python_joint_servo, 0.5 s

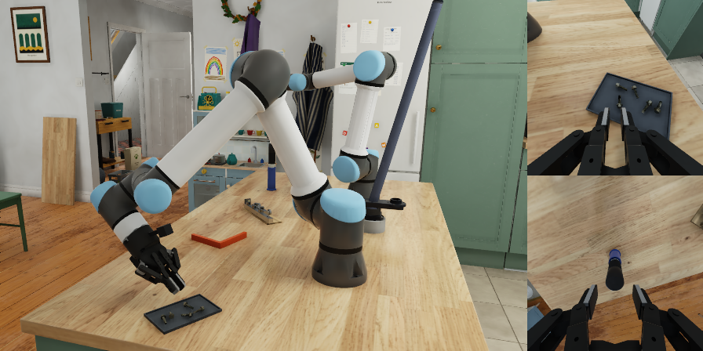R joints -21 -10 110 100 90 -1, 494 -443 275, 1 0 -100, 35 94 0, 50. L joints -37 28 104 96 123 -37, 418 689 53, -73 14 -67, 19 98 -1, 15. Camera -58 1540 522, 28 -94 -21, -96 -29 1
right.servo_j([-0.367, -0.175, 1.917, 1.745, 1.567, -0.012])
right.gripper.move(0.050)
left.servo_j([-0.647, 0.490, 1.823, 1.670, 2.151, -0.643])
left.gripper.move(0.015)

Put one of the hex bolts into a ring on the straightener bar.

right.servo_j([-0.369, -0.175, 1.918, 1.745, 1.564, -0.014])
left.servo_j([-0.658, 0.502, 1.822, 1.694, 2.161, -0.657])
